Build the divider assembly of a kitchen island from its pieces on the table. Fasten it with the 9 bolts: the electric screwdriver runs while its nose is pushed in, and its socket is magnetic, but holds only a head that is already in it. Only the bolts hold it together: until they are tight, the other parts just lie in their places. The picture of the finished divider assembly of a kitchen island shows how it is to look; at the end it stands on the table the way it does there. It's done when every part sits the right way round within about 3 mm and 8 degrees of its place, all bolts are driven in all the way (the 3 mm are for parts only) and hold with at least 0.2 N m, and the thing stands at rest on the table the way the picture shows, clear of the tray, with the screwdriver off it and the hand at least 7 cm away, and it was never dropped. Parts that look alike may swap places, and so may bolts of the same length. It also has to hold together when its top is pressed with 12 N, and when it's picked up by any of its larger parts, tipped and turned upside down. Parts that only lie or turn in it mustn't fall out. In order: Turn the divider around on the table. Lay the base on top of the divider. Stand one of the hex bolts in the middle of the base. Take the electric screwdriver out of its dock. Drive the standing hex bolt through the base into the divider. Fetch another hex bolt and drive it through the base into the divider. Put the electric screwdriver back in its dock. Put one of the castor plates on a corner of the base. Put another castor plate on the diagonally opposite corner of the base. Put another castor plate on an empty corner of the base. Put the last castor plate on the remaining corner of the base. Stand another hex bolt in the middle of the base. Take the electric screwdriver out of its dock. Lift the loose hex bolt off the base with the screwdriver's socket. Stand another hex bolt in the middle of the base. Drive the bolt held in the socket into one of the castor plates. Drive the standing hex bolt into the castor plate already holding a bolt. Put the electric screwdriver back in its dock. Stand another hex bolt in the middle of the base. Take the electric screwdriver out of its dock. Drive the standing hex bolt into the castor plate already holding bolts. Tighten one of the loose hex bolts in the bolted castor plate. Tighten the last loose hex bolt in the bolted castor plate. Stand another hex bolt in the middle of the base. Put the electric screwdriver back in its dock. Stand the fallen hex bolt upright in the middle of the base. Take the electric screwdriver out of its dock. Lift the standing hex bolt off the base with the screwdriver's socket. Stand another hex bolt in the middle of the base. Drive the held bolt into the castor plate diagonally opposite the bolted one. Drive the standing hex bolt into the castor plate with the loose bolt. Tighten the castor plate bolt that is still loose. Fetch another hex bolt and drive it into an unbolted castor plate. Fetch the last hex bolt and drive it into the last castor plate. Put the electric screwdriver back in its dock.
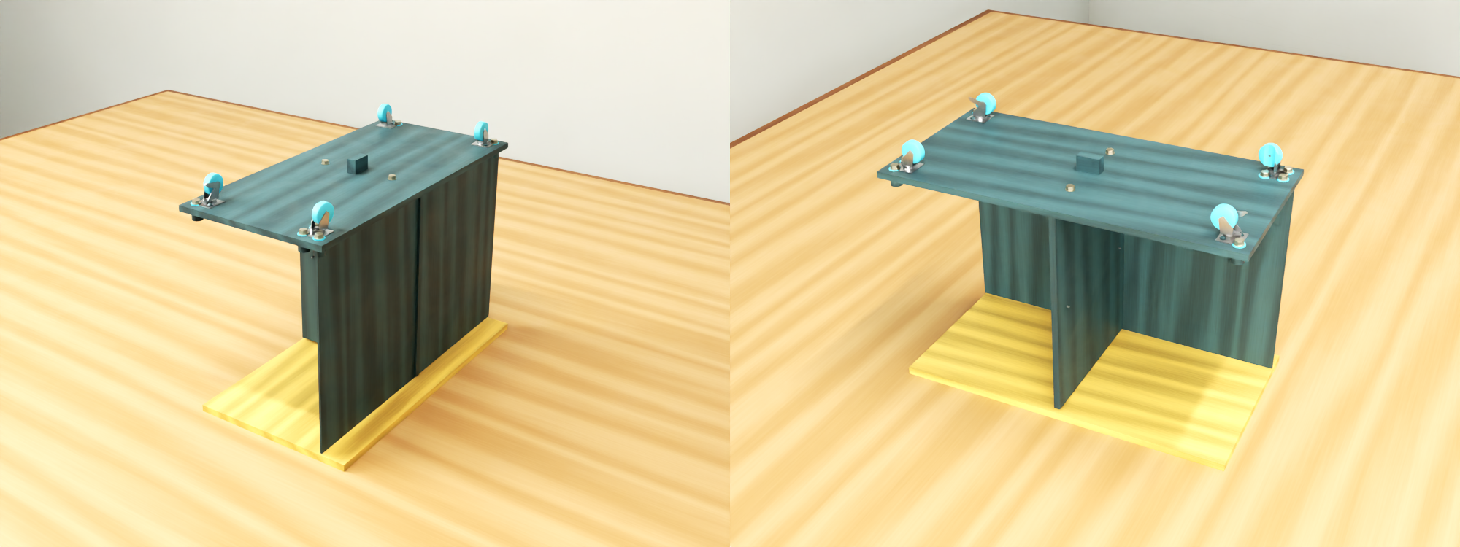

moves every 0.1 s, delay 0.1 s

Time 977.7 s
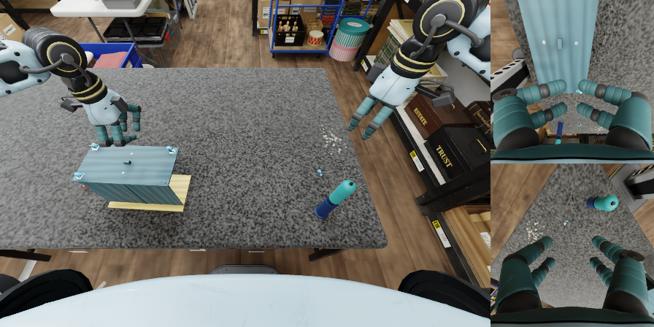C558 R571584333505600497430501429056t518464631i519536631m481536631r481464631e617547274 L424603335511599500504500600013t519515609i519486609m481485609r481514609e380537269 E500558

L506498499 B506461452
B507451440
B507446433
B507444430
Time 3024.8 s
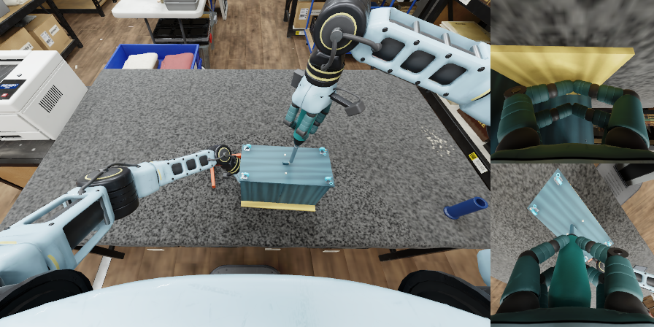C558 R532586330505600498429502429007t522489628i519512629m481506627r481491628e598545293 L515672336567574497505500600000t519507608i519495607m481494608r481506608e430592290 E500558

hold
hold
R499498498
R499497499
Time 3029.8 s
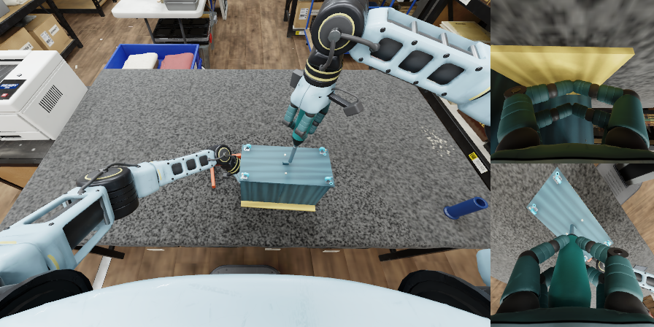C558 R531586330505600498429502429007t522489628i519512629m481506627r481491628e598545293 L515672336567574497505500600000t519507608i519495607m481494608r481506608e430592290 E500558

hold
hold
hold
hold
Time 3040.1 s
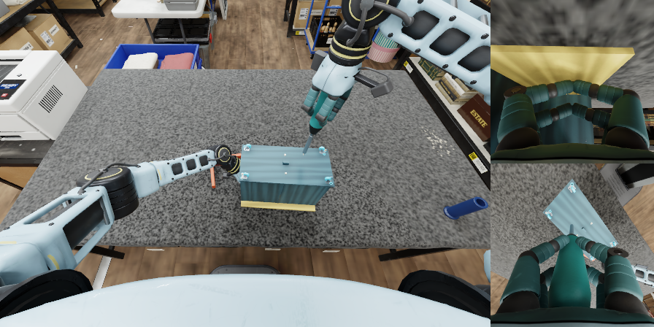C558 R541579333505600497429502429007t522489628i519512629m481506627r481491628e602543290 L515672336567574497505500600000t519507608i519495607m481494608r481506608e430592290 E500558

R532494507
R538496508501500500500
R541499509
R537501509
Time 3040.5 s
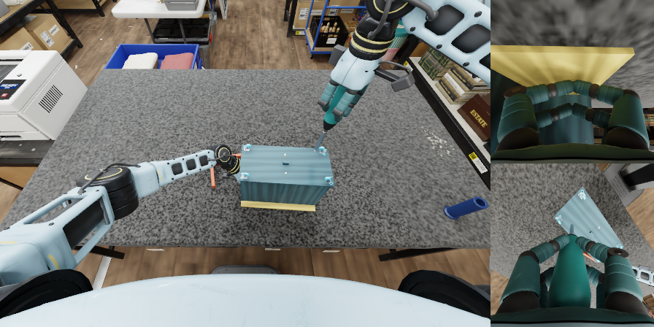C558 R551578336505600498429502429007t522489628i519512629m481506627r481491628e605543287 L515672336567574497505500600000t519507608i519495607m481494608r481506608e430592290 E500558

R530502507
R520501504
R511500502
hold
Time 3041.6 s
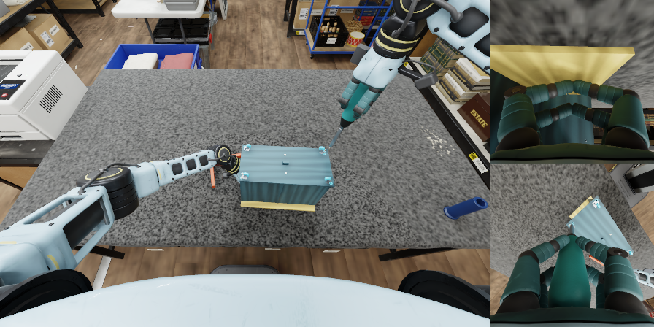C558 R561579339505600498429502429007t522489628i519512629m481506627r481491628e610544282 L515672336567574497505500600000t519507608i519495607m481494608r481506608e430592290 E500558

hold
hold
hold
hold
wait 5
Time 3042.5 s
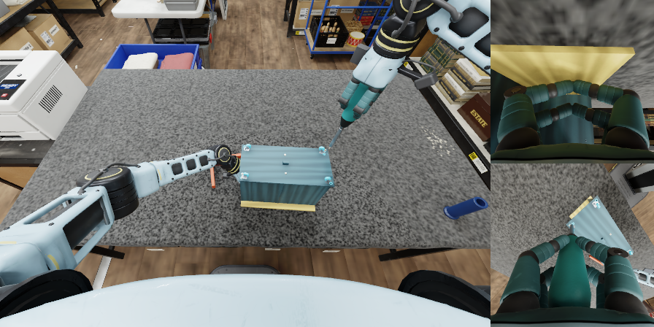C558 R561579339505600498429502429007t522489628i519512629m481506627r481491628e610544282 L515672336567574497505500600000t519507608i519495607m481494608r481506608e430592290 E500558

hold
hold
hold
hold
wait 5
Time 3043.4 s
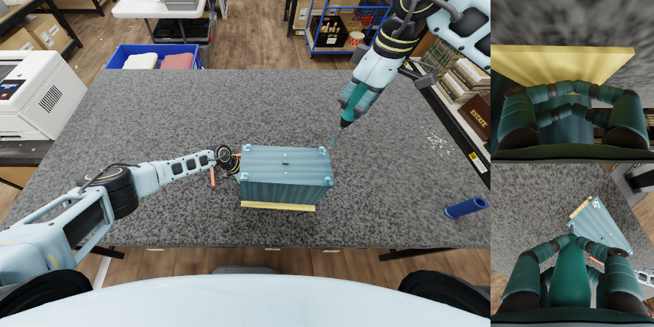C558 R561579339505600498429502429007t522489628i519512629m481506627r481491628e610544282 L515672336567574497505500600000t519507608i519495607m481494608r481506608e430592290 E500558

hold
hold
hold
hold
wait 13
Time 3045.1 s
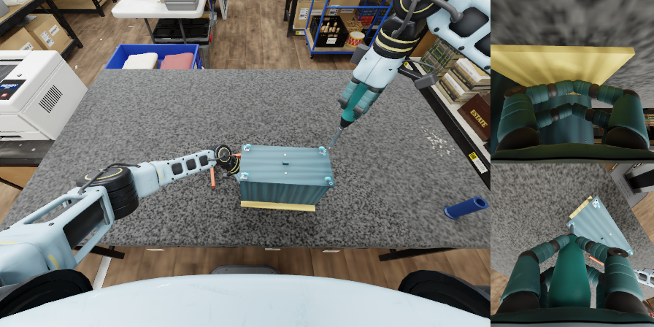C558 R561579339505600498429502429007t522489628i519512629m481506627r481491628e610544282 L515672336567574497505500600000t519507608i519495607m481494608r481506608e430592290 E500558

hold
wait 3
R497502498500500501500
R495507497
R495511498
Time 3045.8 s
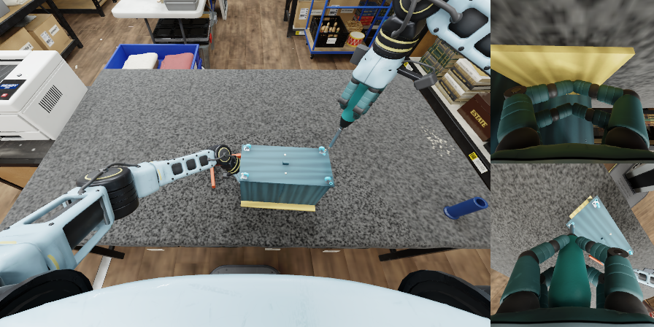C558 R561579339504600498429502429007t522489628i519512629m481506627r481491628e610544282 L515672336567574497505500600000t519507608i519495607m481494608r481506608e430592290 E500558

R496513499
R497512500
R498510500
hold
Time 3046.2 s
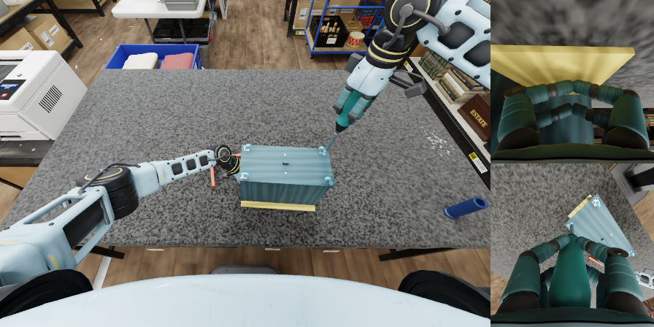C558 R560584339504600498429501429007t522489628i519512629m481506627r481491628e610546282 L515672336567574497505500600000t519507608i519495607m481494608r481506608e430592290 E500558

R499502499
hold
hold
hold
hold
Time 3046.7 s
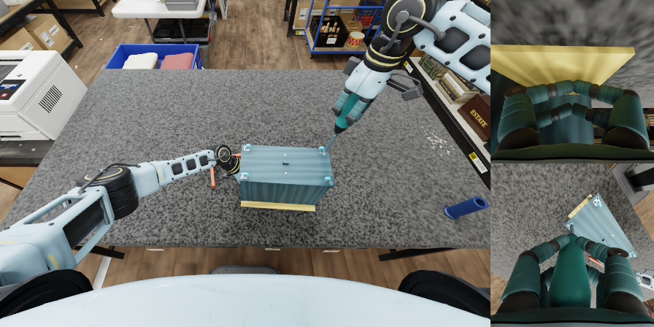C558 R560585339504600498429501429007t522489628i519512629m481506627r481491628e610547282 L515672336567574497505500600000t519507608i519495607m481494608r481506608e430592290 E500558

hold
hold
hold
hold
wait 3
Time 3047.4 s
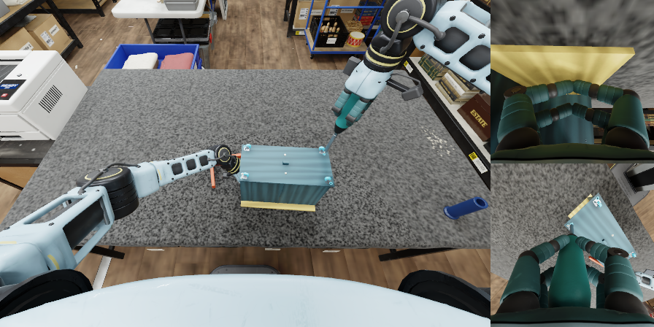C558 R560585339504600498429501429007t522489628i519512629m481506627r481491628e610547282 L515672336567574497505500600000t519507608i519495607m481494608r481506608e430592290 E500558

hold
hold
R499499498
R499500498
hold
R499500498
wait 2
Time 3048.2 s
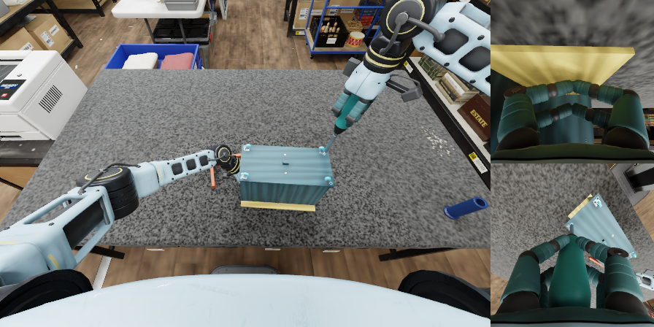C558 R560586339504600498429501429007t522489628i519512629m481506627r481491628e610547282 L515672336567574497505500600000t519507608i519495607m481494608r481506608e430592290 E500558

hold
hold
hold
hold
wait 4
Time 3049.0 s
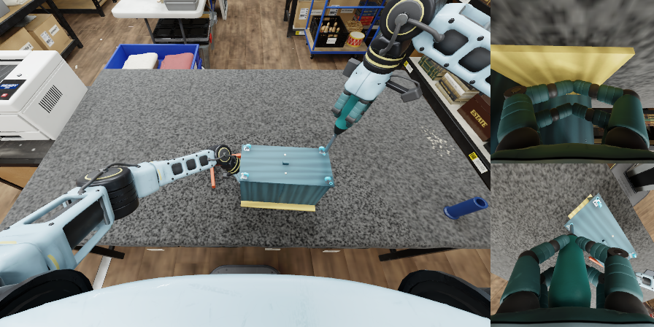C558 R560586339504600498429501429007t522489628i519512629m481506627r481491628e610547282 L515672336567574497505500600000t519507608i519495607m481494608r481506608e430592290 E500558

hold
hold
hold
hold
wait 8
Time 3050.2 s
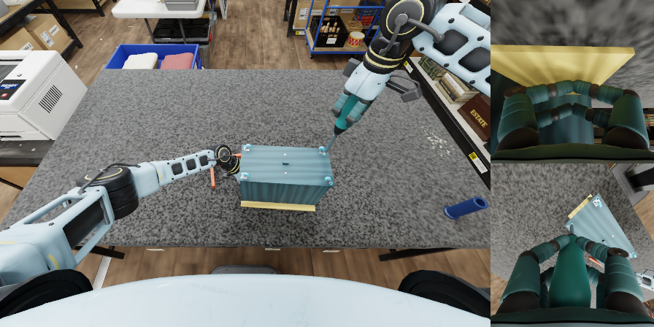C558 R560586339504600498429501429007t522489628i519512629m481506627r481491628e610547282 L515672336567574497505500600000t519507608i519495607m481494608r481506608e430592290 E500558

hold
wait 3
R499499499
hold
R499500498
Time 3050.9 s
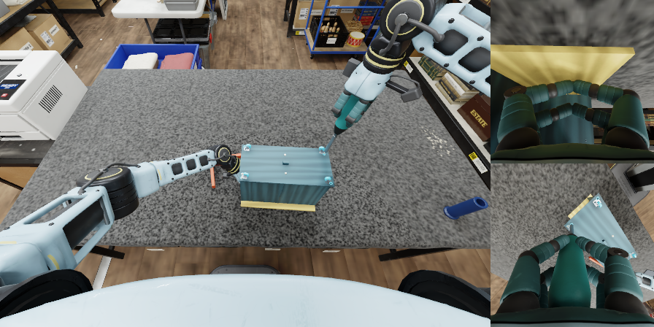C558 R560586339504600498429501429007t522489628i519512629m481506627r481491628e610547282 L515672336567574497505500600000t519507608i519495607m481494608r481506608e430592290 E500558

hold
hold
hold
hold
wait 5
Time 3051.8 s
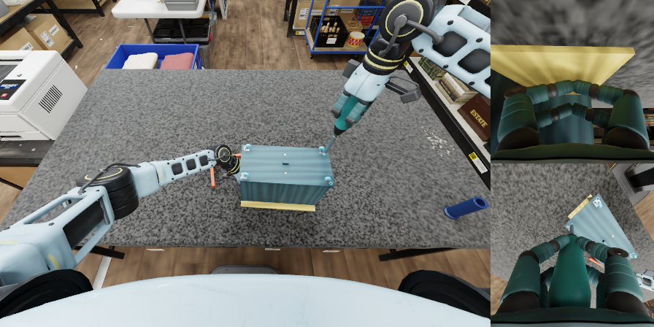C558 R560586339504600498429501429007t522489628i519512629m481506627r481491628e610547282 L515672336567574497505500600000t519507608i519495607m481494608r481506608e430592290 E500558

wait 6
R498499499
hold
hold
R499498498
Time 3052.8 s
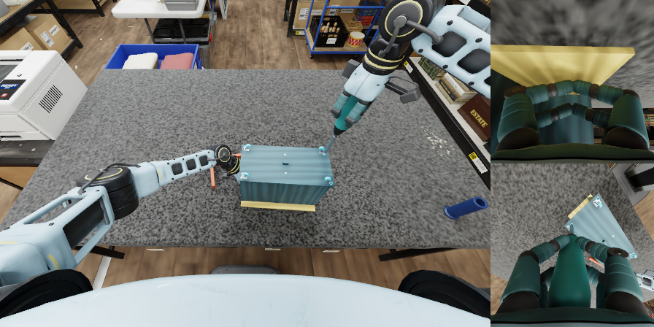C558 R560587339504600498429501429007t522489628i519512629m481506627r481491628e610547282 L515672336567574497505500600000t519507608i519495607m481494608r481506608e430592290 E500558

hold
hold
hold
hold
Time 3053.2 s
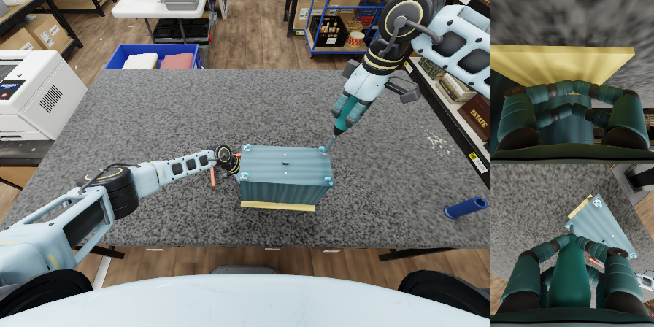C558 R560586339504600498429501429007t522489628i519512629m481506627r481491628e610547282 L515672336567574497505500600000t519507608i519495607m481494608r481506608e430592290 E500558

hold
hold
hold
hold
R499499499
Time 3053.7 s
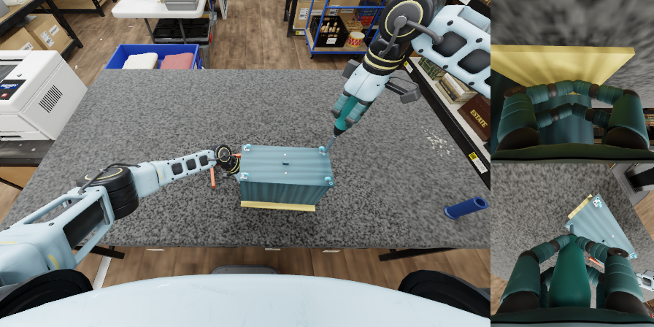C558 R560586339504600498429501429007t522489628i519512629m481506627r481491628e610547282 L515672336567574497505500600000t519507608i519495607m481494608r481506608e430592290 E500558

hold
hold
hold
hold
hold
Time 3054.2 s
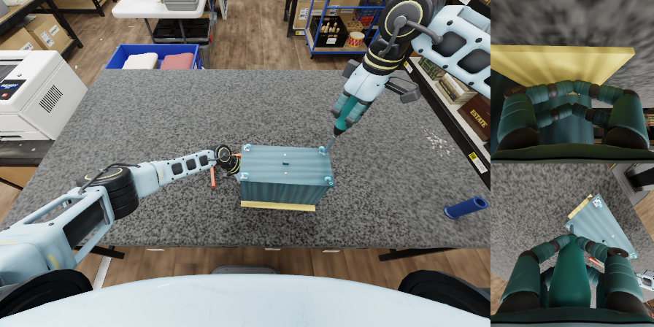C558 R560587339504600498429501429007t522489628i519512629m481506627r481491628e610547282 L515672336567574497505500600000t519507608i519495607m481494608r481506608e430592290 E500558

hold
hold
hold
hold
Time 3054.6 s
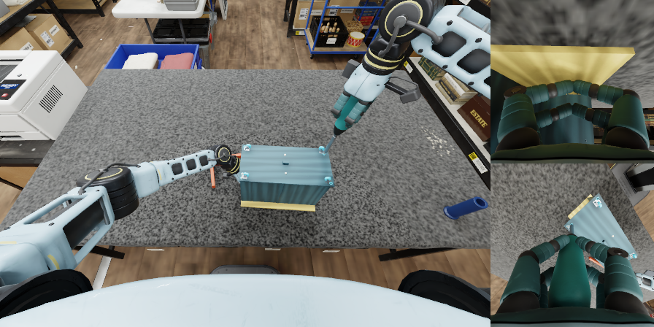C558 R560587339504600498429501429007t522489628i519512629m481506627r481491628e610547282 L515672336567574497505500600000t519507608i519495607m481494608r481506608e430592290 E500558

hold
hold
hold
hold
hold
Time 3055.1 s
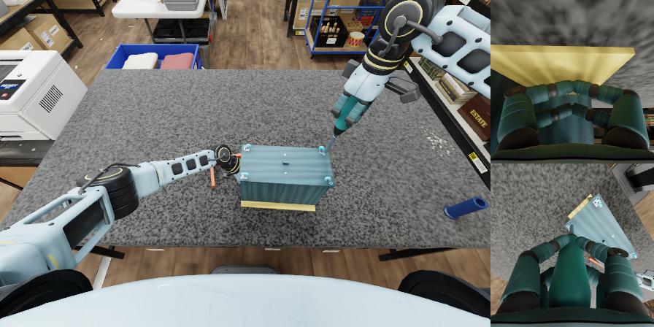C558 R560587339504600498429501429007t522489628i519512629m481506627r481491628e610547282 L515672336567574497505500600000t519507608i519495607m481494608r481506608e430592290 E500558

hold
R500499499
hold
R501499498
R501499498
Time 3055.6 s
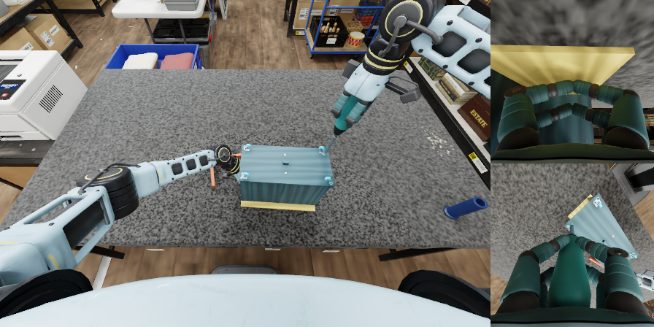C558 R560587339504600498429501429007t522489628i519512629m481506627r481491628e610547282 L515672336567574497505500600000t519507608i519495607m481494608r481506608e430592290 E500558

R502499498
R502499498
R502499498
hold
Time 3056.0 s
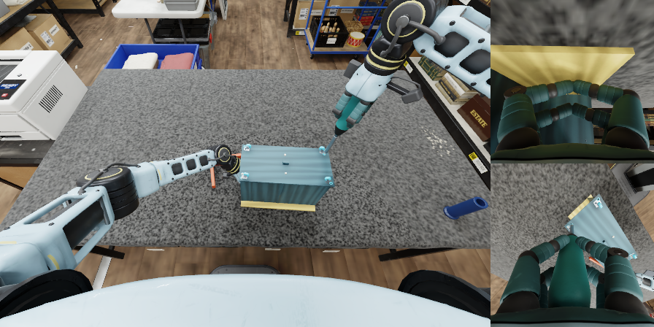C558 R561587339504600498429501429007t522489628i519512629m481506627r481491628e611547281 L515672336567574497505500600000t519507608i519495607m481494608r481506608e430592290 E500558

R501499499
R501498499
hold
hold
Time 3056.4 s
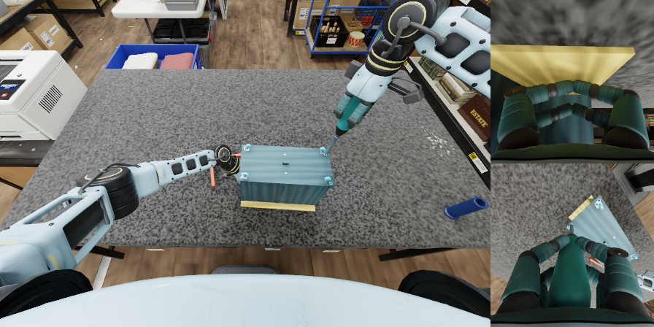C558 R562587339504600498429501429007t522489628i519512629m481506627r481491628e611547281 L515672336567574497505500600000t519507608i519495607m481494608r481506608e429592290 E500558

hold
hold
hold
R498499499
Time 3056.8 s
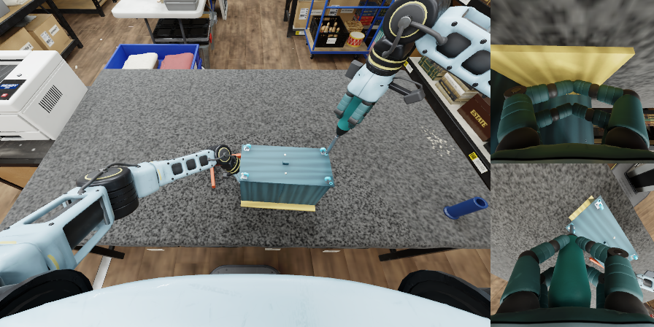C558 R562587339504600498429501429007t522489628i519512629m481506627r481491628e611547281 L515672336567574497505500600000t519507608i519495607m481494608r481506608e429592290 E500558

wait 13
R498498498
hold
hold
hold
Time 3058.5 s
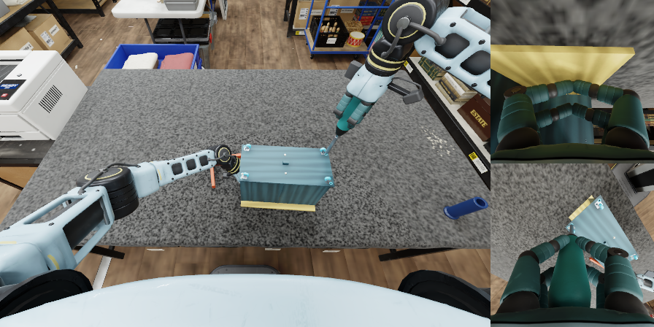C558 R561587339504600498429501429007t522489628i519512629m481506627r481491628e611547281 L515672336567574497505500600000t519507608i519495607m481494608r481506608e430592290 E500558

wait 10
R499499498
R499500498
hold
R499500498
hold
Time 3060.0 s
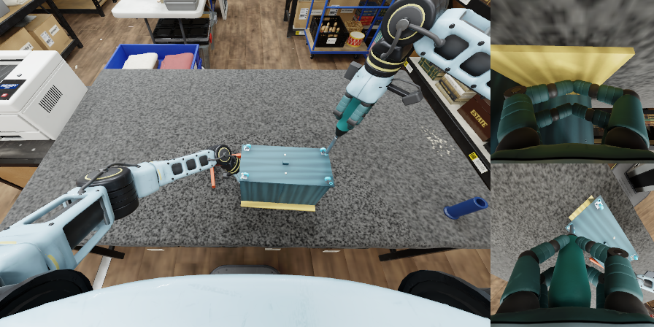C558 R561587339504600498429501429007t522489628i519512629m481506627r481491628e611547281 L515672336567574497505500600000t519507608i519495607m481494608r481506608e430592290 E500558

hold
hold
hold
hold
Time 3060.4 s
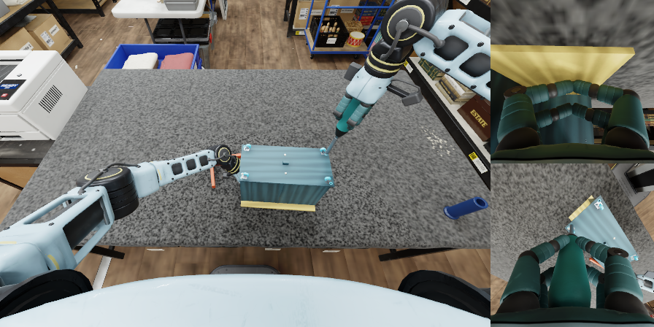C558 R562588339504600498429501429007t522489628i519512629m481506627r481491628e611548281 L515672336567574497505500600000t519507608i519495607m481494608r481506608e430592290 E500558

hold
hold
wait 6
R499497498
hold
